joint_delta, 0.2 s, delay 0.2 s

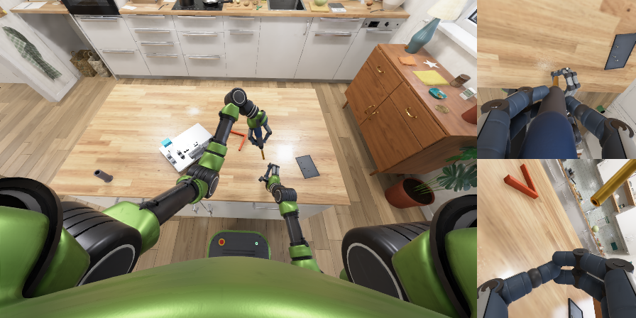R joints -7 -22 106 17 -45 10, 517 -158 86, 98 3 -21, 21 -39 90, 0, tips 0 -4 128, 12 4 130, -12 2 130. L joints -19 34 80 55 -97 139, 561 -88 254, -31 -24 -92, 14 -97 21, 18, tips 0 17 144, 12 -18 146, -12 -20 146. Torso joints 647. Base. Camera 100 2 876, 50 2 -87, 4 -100 0

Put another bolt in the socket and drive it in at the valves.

R460492476492574438500t500501500i500499499m500500499 L500500501500499501485t500472486i500522491m500527489 B500500500
